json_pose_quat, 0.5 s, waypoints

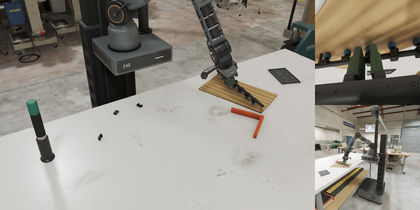R 428 347 47, 6 38 -92, -99 16 0, 13. Base. Camera 1289 -524 732, -72 41 -57, 50 87 -1
{"arm": {"position": [0.428, 0.347, 0.047], "rotation": [0.147, -0.635, 0.747, 0.128], "gripper": 0.013}, "base": [0.000, 0.000, 0.000]}

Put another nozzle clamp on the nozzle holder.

{"arm": {"position": [0.428, 0.348, 0.042], "rotation": [0.147, -0.636, 0.747, 0.128], "gripper": 0.000}}
